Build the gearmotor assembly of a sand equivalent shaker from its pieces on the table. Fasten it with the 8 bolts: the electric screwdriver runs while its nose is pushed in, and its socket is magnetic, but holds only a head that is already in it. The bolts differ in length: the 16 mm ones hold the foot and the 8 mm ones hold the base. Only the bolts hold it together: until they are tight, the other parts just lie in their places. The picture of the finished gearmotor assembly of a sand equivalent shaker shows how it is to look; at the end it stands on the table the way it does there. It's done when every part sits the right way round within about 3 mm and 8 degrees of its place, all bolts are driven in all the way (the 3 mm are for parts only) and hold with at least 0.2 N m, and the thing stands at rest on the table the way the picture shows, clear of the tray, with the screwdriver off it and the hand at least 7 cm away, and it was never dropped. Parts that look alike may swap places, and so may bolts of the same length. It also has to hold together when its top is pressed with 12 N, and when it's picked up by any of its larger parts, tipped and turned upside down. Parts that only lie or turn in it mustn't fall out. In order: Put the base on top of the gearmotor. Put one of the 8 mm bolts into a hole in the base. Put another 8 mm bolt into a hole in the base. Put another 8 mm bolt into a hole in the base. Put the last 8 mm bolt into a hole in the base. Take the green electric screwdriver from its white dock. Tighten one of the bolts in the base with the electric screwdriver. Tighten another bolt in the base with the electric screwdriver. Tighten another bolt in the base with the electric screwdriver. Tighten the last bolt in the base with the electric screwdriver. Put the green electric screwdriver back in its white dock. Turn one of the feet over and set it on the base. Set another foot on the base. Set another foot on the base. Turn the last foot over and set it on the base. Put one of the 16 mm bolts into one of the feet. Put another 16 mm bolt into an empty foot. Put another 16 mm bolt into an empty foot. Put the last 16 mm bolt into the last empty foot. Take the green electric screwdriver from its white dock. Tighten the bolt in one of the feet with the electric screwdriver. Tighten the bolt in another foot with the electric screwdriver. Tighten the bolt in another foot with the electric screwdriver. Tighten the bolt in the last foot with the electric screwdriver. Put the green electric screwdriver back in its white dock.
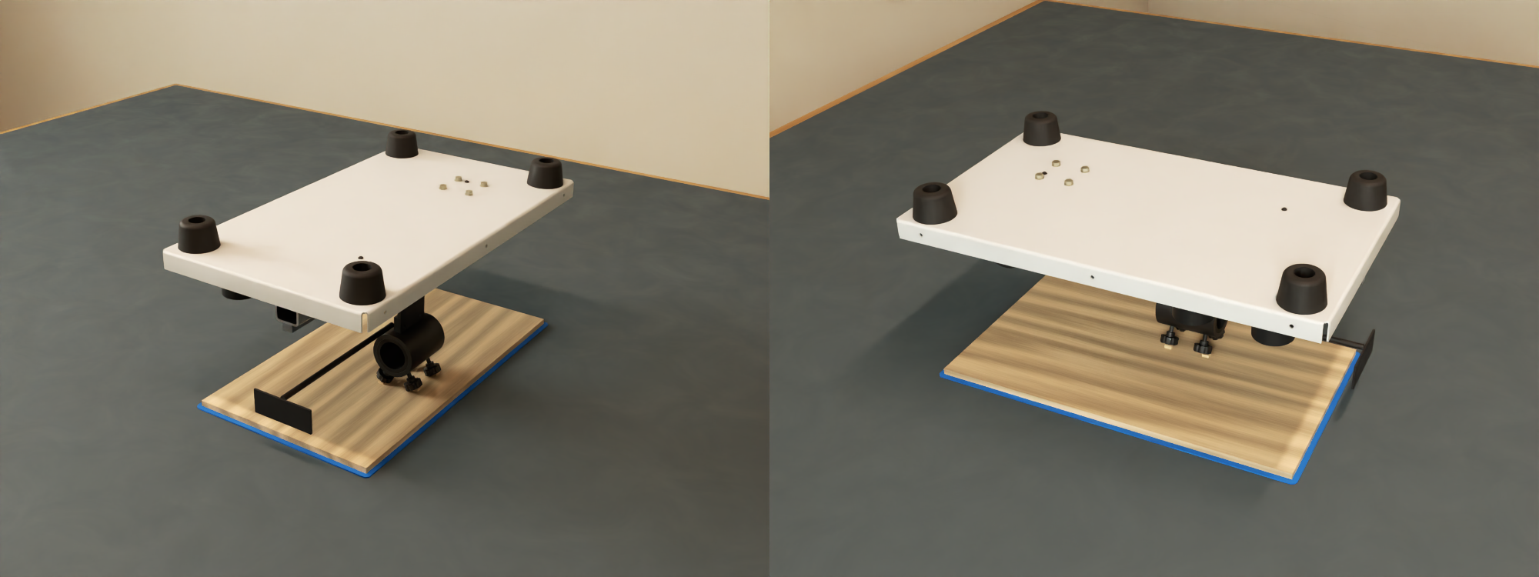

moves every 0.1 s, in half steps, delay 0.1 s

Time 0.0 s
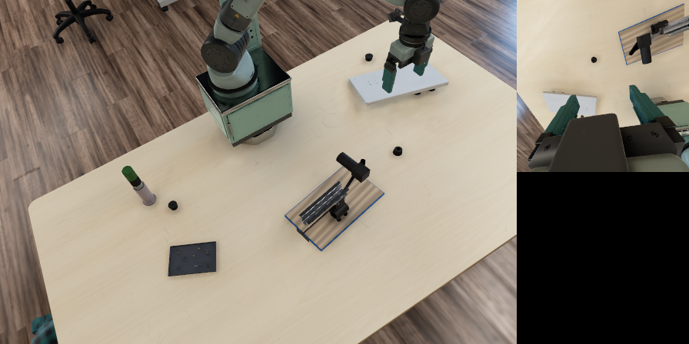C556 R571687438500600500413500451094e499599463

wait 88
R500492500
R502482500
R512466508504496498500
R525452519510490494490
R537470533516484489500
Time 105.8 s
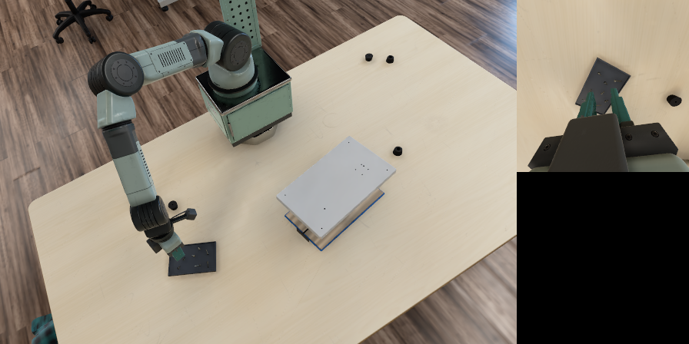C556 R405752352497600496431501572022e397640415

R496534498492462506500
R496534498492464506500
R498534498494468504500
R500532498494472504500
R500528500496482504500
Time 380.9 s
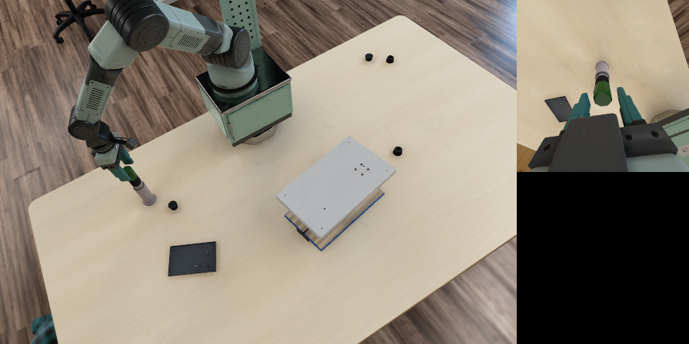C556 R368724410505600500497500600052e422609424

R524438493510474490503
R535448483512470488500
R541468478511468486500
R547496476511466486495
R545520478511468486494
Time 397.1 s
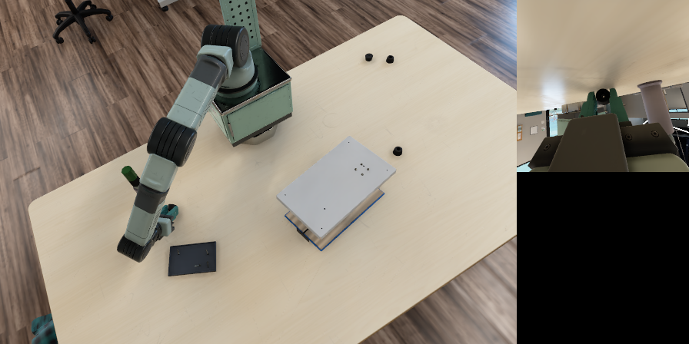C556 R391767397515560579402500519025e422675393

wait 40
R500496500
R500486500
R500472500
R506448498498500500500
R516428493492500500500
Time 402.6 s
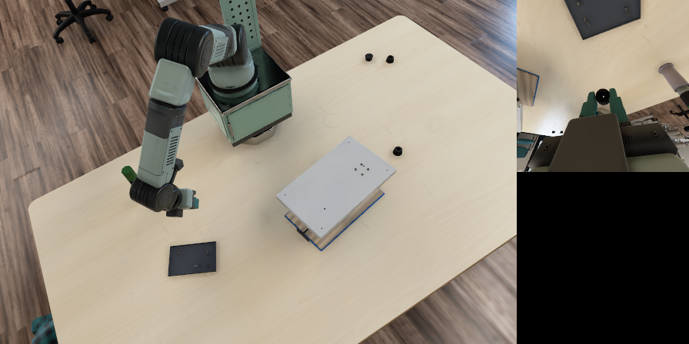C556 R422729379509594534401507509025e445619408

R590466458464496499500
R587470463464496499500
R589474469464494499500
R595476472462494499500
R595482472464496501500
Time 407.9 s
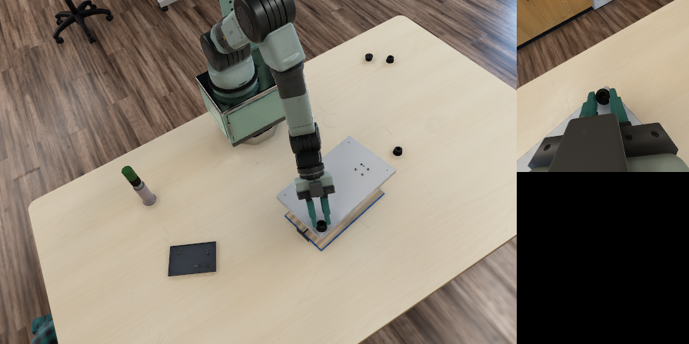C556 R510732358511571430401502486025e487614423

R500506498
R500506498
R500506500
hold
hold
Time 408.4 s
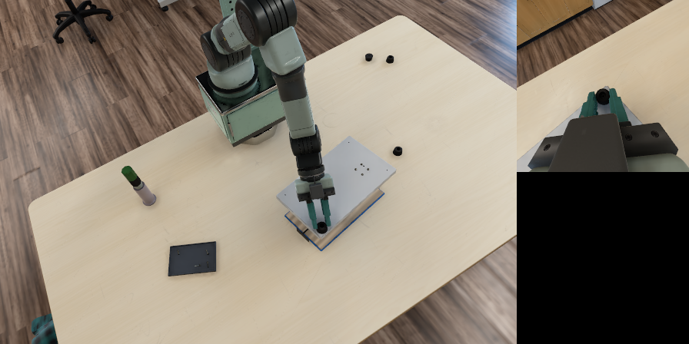C556 R510733358511571430401502486025e488615422

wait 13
R500500500500500500517
hold
hold
hold
hold
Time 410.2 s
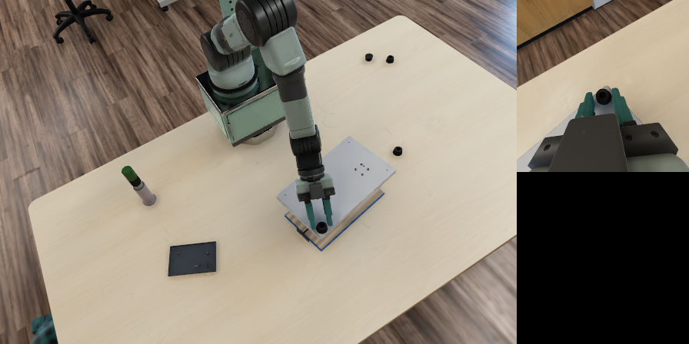C556 R510733358511571430401502486041e488615421

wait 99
R500496498
R498484498
R502466502502498500500
R508446508
R527434519506492500500
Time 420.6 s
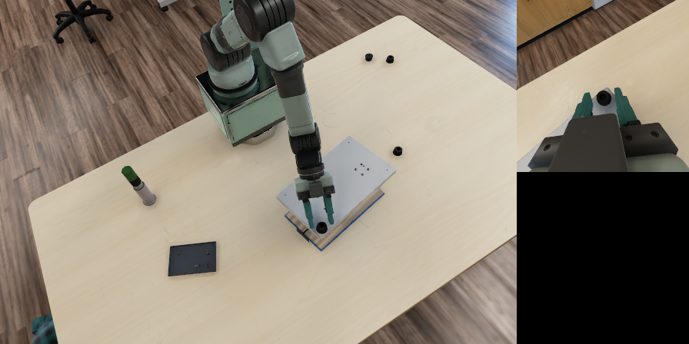C556 R511730358512571431401502485042e487612424

R556440540512482498500
R576456555518474497504
R583476563520472499500
R587488569520470501500
R587502575520468503500
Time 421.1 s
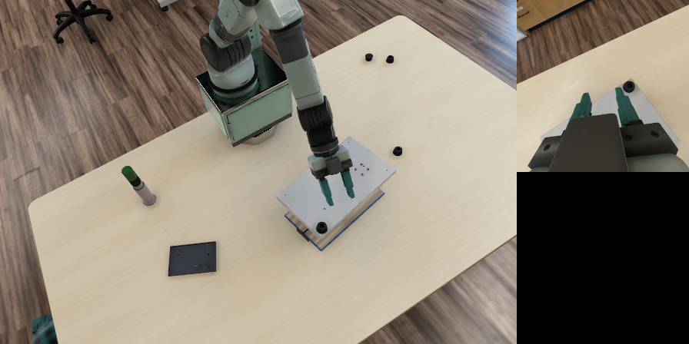C556 R528716371525580445406506466046e487601440

R585510579520468505500
R577512579518472507500
R573514581518472507500
R573518583518470509503
R569522579516472511500
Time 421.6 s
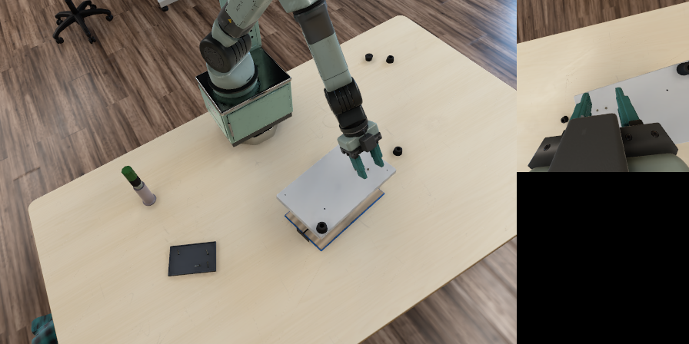C556 R548718391532588467417509444046e496602448

R565526582515472513500e556524540
R561532582513470514497
R555540578513472516500
R555548576513472518500
R553552574509474518500
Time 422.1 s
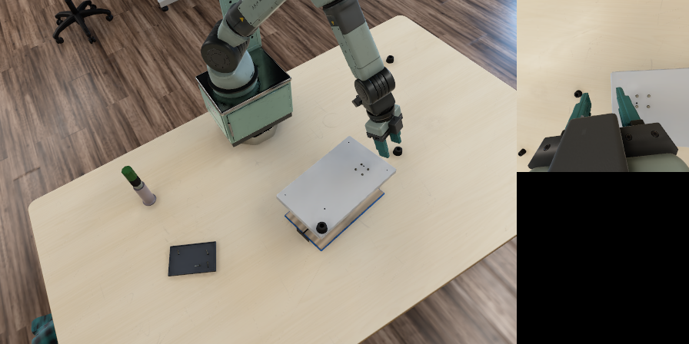C556 R566726413527596487434508425046e511609457

R549558570507474518500
R547568570507474520500
R538576563505474520500
R530588555503476520500
R522590541503480518500e553584522
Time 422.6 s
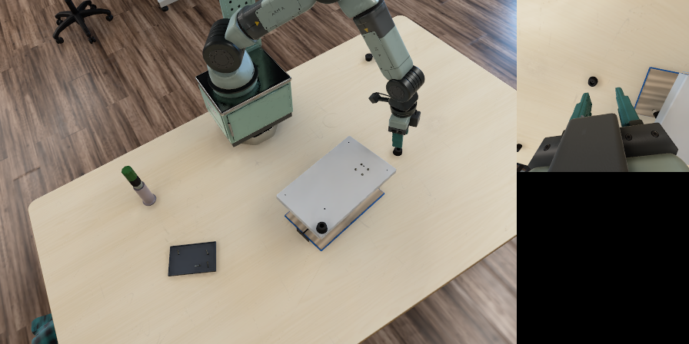C556 R579744432510600499454503411046e527626465

R511580526500486512500
R505564514500492506500
R504544504
R502526500
hold
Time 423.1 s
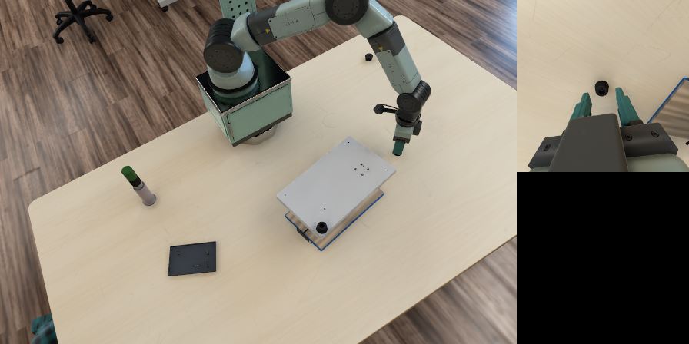C556 R582763439499600500464500407046e537643467

hold
hold
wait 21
R500502500
R502506500
R502512500
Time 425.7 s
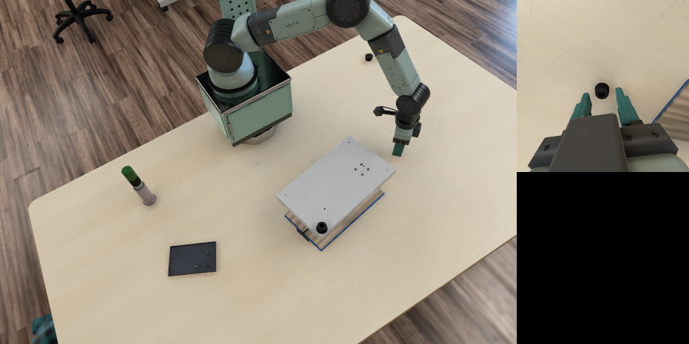C556 R582765439500600500464500407046e537644467

R502516500
R500518500
R500516500
R502512500
R502506500
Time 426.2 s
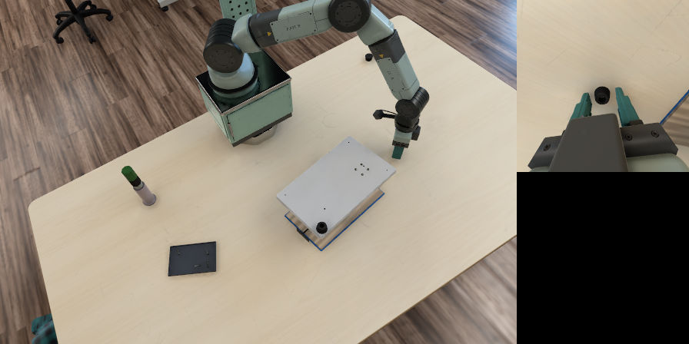C556 R582769439500600500464500407046e538647466

hold
R500500500500500500460
R500500500500500500460
R500500500500500500460
R500500500500500500468
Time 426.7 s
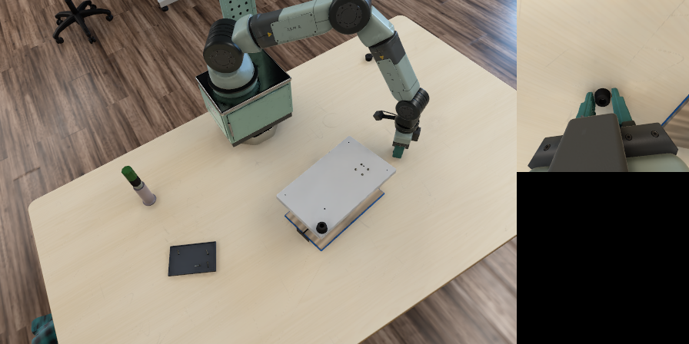C556 R582770439500600500464500407029e538648466

hold
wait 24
R500492500
R498480500
R498460498
R500440496
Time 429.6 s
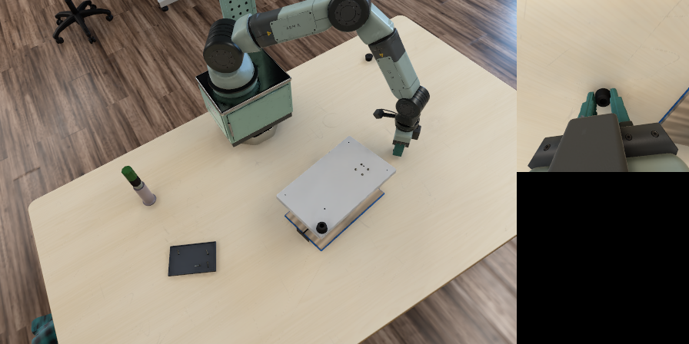C556 R582767439500600500464500407028e538646467

R496422490
R489412482
R485410469
R478414457
R470424447e467452487
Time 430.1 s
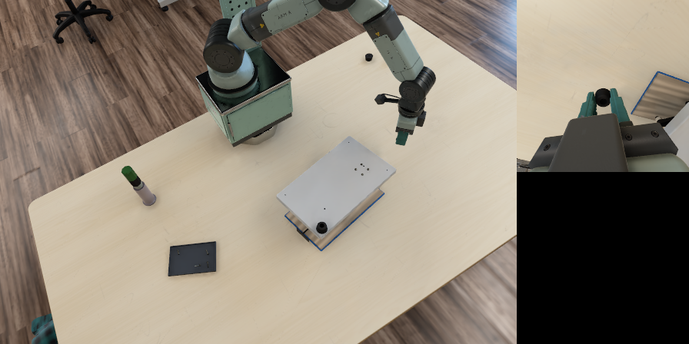C556 R580744433500600500464500407028e531631467

R466430439
R465440433498500500500
R465450425
R463462421
R459476420
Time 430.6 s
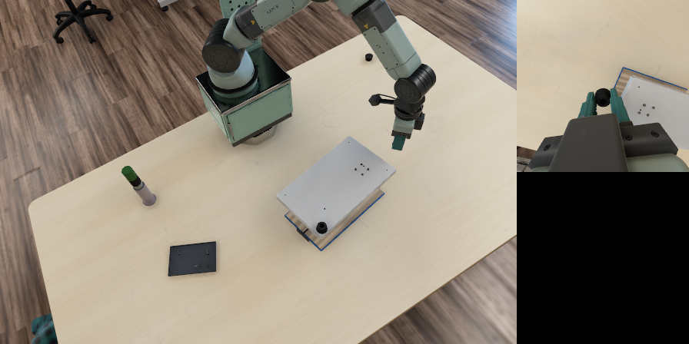C556 R570728415500600499464499407028e522620460

R459498430
R466522445
R477532467
R489530486
R498524496
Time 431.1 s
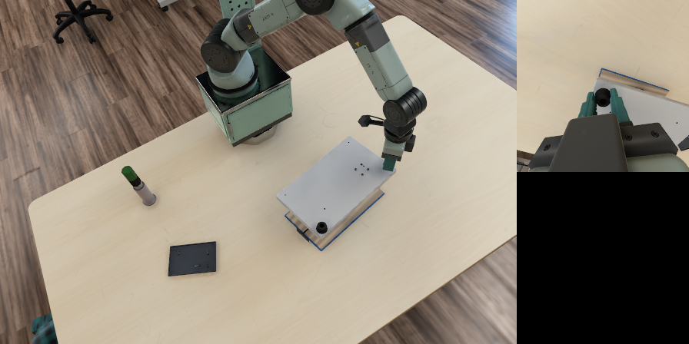C556 R562730401500600499464500407028e519621450

R500518498
R500510500
hold
hold
hold
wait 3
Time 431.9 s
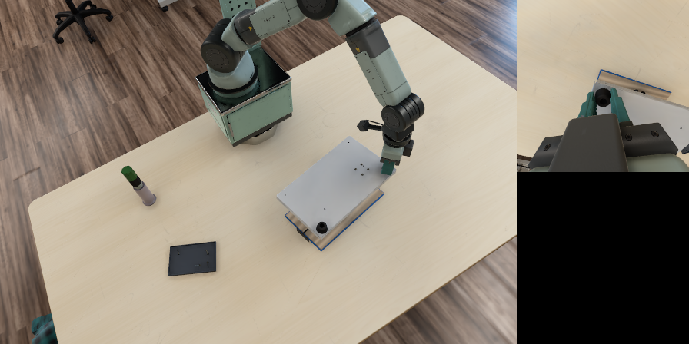C556 R561734400500600499464499407028e520623448

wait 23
R500502500
R500504500
R500506500
R500506500
R500506500
R502506500
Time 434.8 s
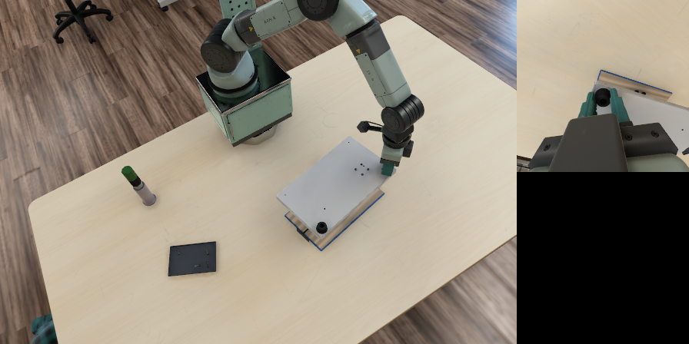C556 R561735400500600499464499407028e520624448

hold
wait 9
R500500498
hold
hold
hold
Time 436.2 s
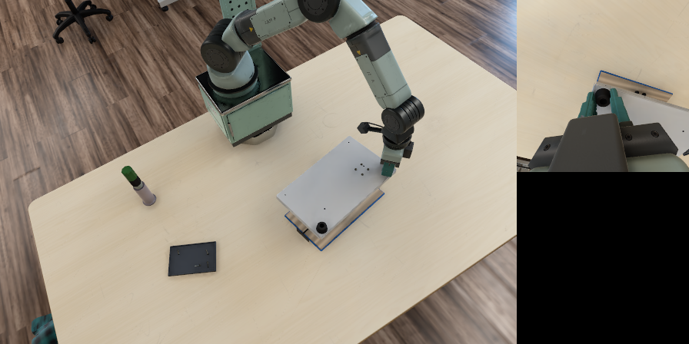C556 R562736400500600499464499407028e521624448

R500500500500500500515
R500500500500500500514
hold
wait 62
R500492502
R500482502
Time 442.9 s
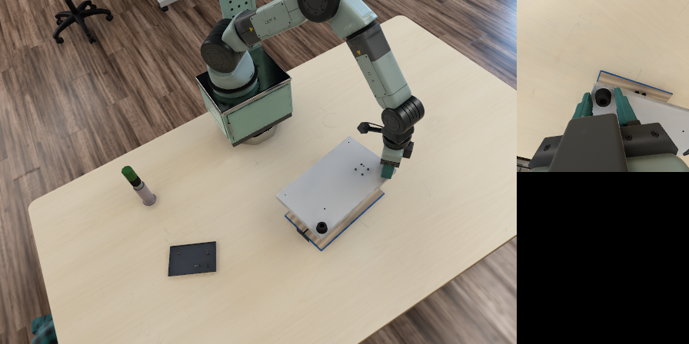C556 R562736400500600499464499407042e521624448

R504460510
R511440520
R526436541500498500500e494470544
R537446567500496502500
R543462588500494502500
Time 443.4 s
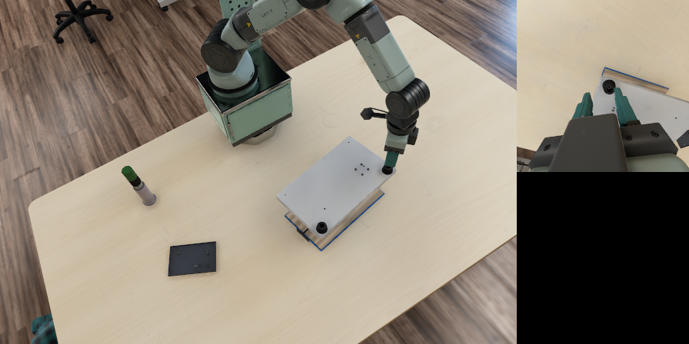C556 R564724405501600499464499407042e518618454

R544478596500494500504
R544488598500492500500
R544486594500492500500
R544492592502494500500
R542500596502494500500
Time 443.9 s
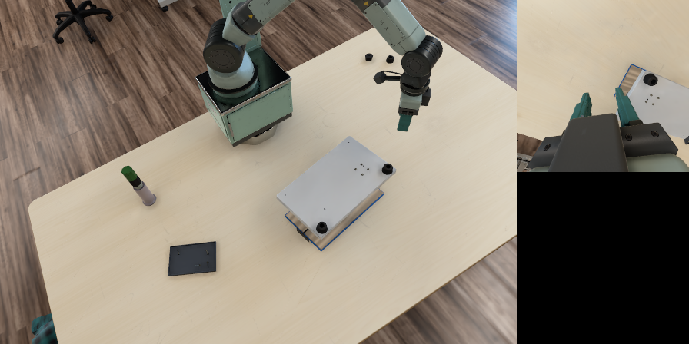C556 R576717430500600499470499404046e519614469

R540506599500494500500
R538506599500494500500
R532508601500492500503e510512554
R524510599500492500500
R524512599500494500500
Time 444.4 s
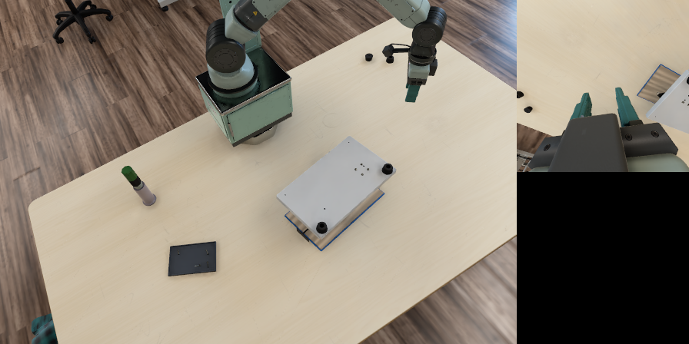C556 R587719460500600499477499403046e522617485

R526514601502494500496
R526516601502494500500
R526516597500494500500
R522520605500492500507
R516526601500492498500
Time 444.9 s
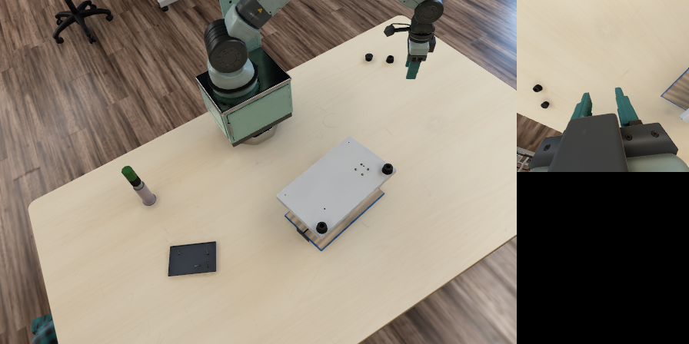C556 R593722485499600500482499402045e524621495

R514528604500494498500e506530556
R512528606500494500500
R510532602502494500500
R508540602502492500500
R508544600500492500500
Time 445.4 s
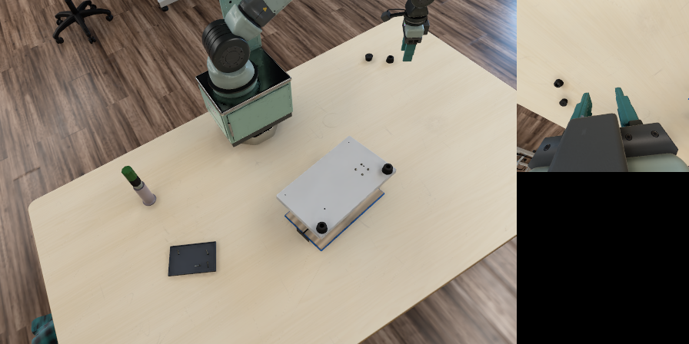C556 R597730513500600500489499401045e526630509

R504544596500494500500
R502548594502494498500
R501552588502494498500
R499562582500494500500
R495572574500494500500
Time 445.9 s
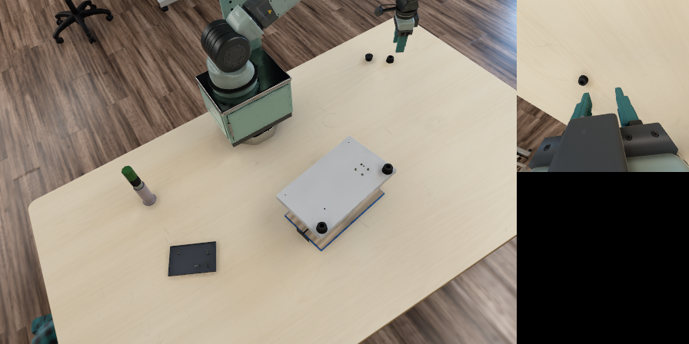C556 R598743539500600500495500400045e528645521

R494578558
R499574536500498498500
R501560518
R500540506502498500500
R500520502
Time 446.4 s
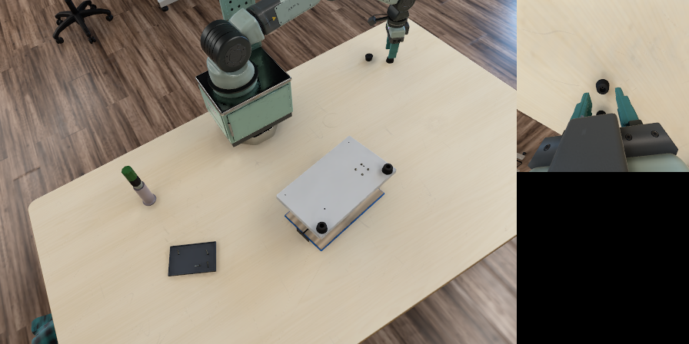C556 R597762552500600499498499400045e530664527

hold
hold
hold
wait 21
R502504498
R502510498
